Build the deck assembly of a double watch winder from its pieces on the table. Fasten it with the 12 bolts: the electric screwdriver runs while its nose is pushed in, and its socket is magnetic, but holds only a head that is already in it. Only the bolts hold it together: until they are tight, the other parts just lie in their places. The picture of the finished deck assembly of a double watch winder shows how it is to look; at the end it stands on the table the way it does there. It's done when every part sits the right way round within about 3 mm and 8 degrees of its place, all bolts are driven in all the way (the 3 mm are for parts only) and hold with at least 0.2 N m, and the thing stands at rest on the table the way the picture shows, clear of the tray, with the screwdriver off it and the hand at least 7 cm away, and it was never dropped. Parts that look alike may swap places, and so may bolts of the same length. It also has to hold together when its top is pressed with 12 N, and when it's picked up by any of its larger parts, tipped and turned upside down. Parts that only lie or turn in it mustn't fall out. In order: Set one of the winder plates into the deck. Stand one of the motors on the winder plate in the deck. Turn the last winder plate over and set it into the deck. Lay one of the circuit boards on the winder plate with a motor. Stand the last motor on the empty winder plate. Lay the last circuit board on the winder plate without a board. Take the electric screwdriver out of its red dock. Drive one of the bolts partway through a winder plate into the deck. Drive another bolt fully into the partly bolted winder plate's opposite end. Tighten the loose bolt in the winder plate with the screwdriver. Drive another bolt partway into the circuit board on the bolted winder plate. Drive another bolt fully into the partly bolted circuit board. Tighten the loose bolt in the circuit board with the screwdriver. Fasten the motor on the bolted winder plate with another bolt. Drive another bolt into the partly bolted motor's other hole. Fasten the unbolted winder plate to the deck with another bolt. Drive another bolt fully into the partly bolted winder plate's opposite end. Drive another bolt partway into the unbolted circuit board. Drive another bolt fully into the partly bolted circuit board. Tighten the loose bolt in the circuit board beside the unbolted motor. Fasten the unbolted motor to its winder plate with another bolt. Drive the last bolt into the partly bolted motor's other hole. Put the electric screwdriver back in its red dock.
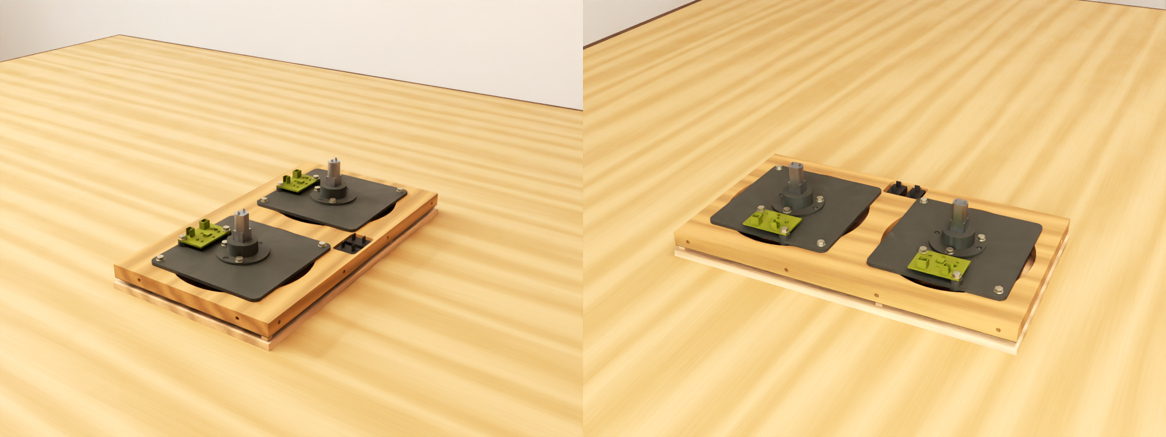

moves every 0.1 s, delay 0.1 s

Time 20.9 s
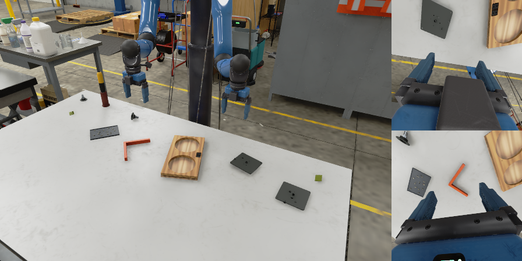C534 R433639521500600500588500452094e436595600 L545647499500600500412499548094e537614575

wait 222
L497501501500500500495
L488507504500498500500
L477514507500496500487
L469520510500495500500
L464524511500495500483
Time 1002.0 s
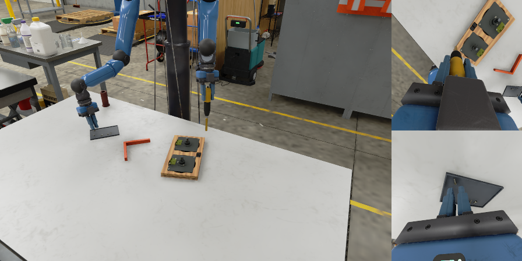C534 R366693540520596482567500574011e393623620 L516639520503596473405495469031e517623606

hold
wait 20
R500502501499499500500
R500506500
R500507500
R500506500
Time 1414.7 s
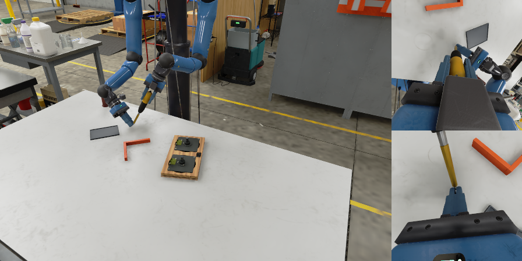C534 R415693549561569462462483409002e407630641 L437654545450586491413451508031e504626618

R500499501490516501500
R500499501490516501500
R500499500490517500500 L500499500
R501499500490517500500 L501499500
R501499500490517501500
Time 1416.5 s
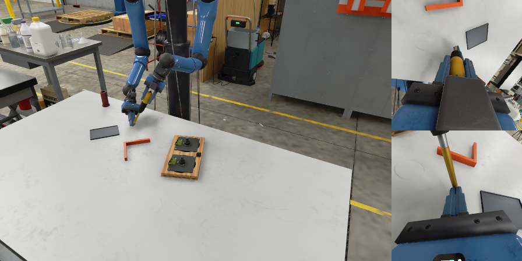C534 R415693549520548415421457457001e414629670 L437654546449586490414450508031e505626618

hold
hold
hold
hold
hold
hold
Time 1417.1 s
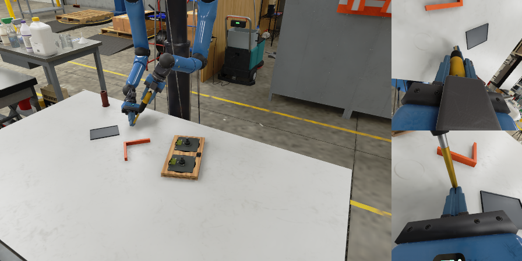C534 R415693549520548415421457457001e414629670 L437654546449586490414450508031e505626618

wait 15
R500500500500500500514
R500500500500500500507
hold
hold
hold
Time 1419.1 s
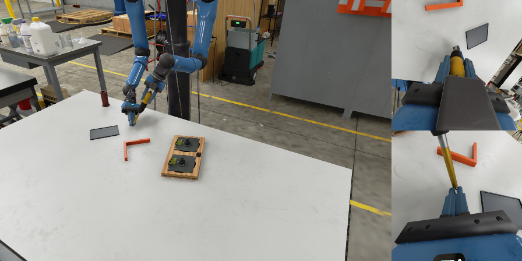C534 R415693549520548415421457457008e414629670 L437654546449586490414450508031e505626618

R500501500
R499502501
R498503501
R497504501
R497504500
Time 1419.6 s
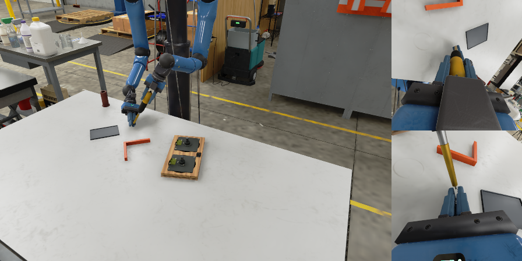C534 R415694549520548415421457457007e414629669 L437654546449586490414450508031e505626618

R497505501
R498504501
hold
hold
hold
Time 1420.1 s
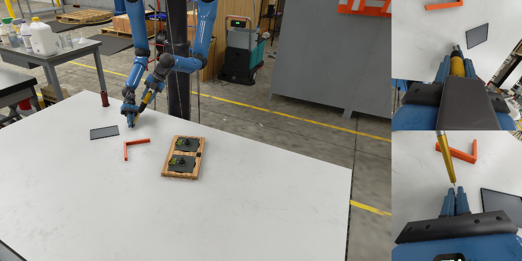C534 R414695549521548414421457457007e415629668 L437654546449586490414450508031e505626618

hold
hold
hold
hold
hold
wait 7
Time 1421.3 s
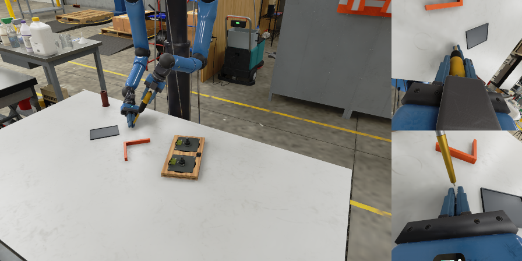C534 R414695549521548414421457457007e414629668 L437654546449586490414450508031e505626618

hold
hold
hold
hold
hold
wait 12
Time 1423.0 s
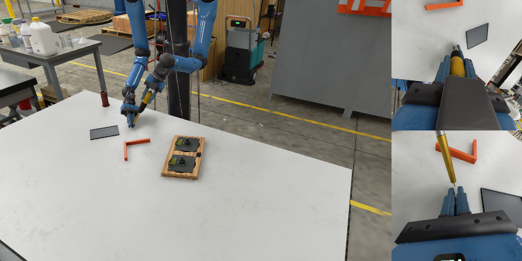C534 R414695549521548414421457457007e414629668 L437654546449586490414450508031e505626618

hold
hold
hold
hold
hold
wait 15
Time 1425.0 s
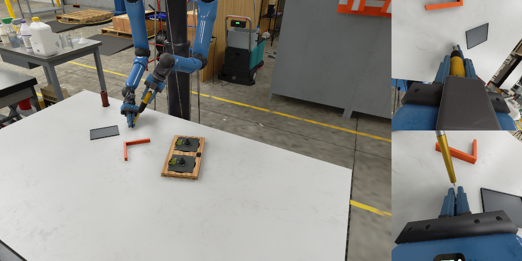C534 R414695549521548414421457457007e414629668 L437654546449586490414450508031e505626618

hold
hold
hold
hold
hold
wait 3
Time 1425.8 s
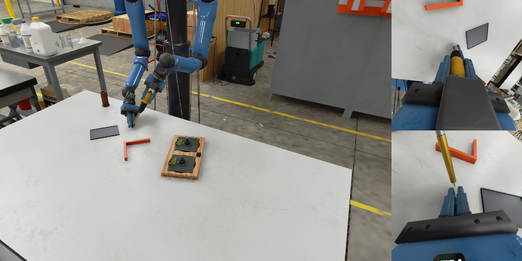C534 R414695549521548414421457457007e414629668 L437654546449586490414450508031e505626618

hold
hold
hold
hold
hold
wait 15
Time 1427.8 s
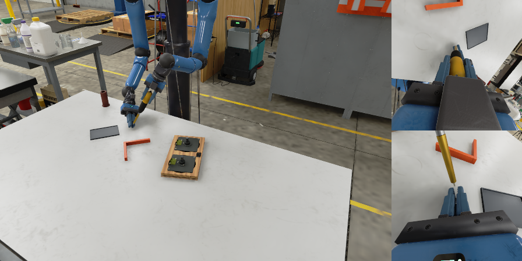C534 R414695549521548414421457457007e414629668 L437654546449586490414450508031e505626618

hold
R499501502 L500498500
R496496509 L504490500
R495489516 L509479500
R502481510501499500500 L508470500
R512477500502498499500 L505466499500500500500
R528484488504496497500 L510469493500498498500
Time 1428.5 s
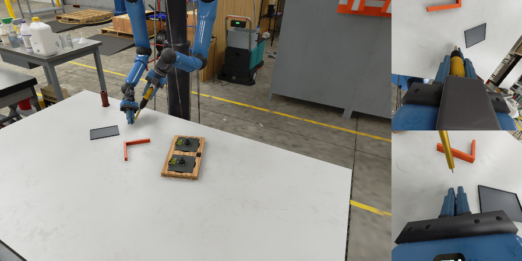C534 R414689553522549415421458455007e416628674 L440644545450586490414450508031e504625615

R542495481507494496500 L517474485501497495500
R547499477508492496500 L527483476501495492500
R547499478508492495500 L535490469501493491500
R548499479509493495500 L538494467501493490500
R549499481509492495500 L539495467500493489500
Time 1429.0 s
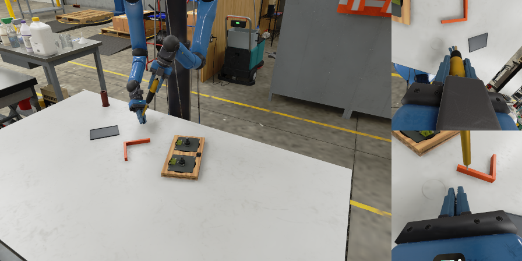C534 R434687543534556424424469443007e411630664 L451635536460591488408460500031e503622606

R547499481508492495500 L539497469500493489500
R547499481508492495500 L539499469501493489500
R548500480509492496500 L539501469501493489500
R548500480509492496500 L539502469500493489500
R546500480508492495500 L540503468500493489500
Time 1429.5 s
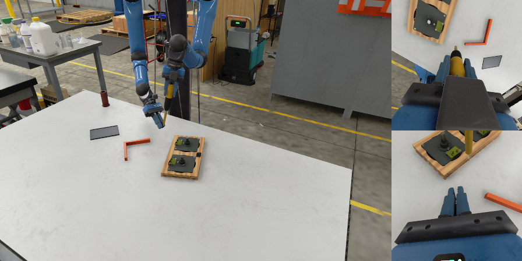C534 R461687532548564440431485429007e414630643 L473634518482597486403480487031e504615594

R543500482507493495500 L539505469501493489500
R534499486506494496500 L533508474501494491500
R523499491504496498500 L525511481500496493500
R511499496502498499500 L515512489499498496500
L505512496499499498500
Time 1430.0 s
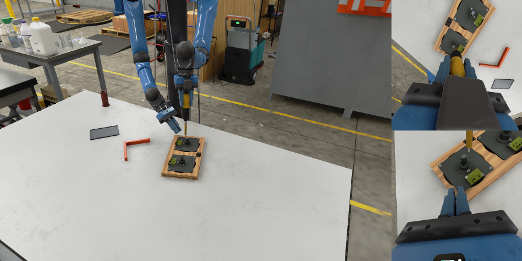C534 R481687523559567454440499420007e421625623 L492638503501599487403498476031e506609584

R499499501 L500510499
L499508500
L500506500
L500505500
L500504500
